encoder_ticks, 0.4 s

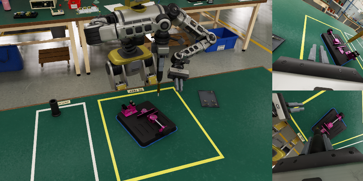R joints 104 27 -87 95 -76 99 2, 436 -82 279, 0 0 -100, 92 -38 0, 34. L joints 40 48 -82 128 -17 -53 -90, 423 58 90, 80 -44 -41, -37 -90 24, 12. Torso joints 376. Base. Camera 1231 -603 841, -72 36 -60, 45 89 0
3236,2355,1063,3125,1178,3173,2065,34,2499,2590,1110,3506,1853,1444,1030,12,376,0,0,2048

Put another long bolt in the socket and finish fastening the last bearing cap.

3239,2552,1063,3230,1179,3197,1975,24,2603,2688,1151,3522,2271,1427,1041,12,377,0,0,2048
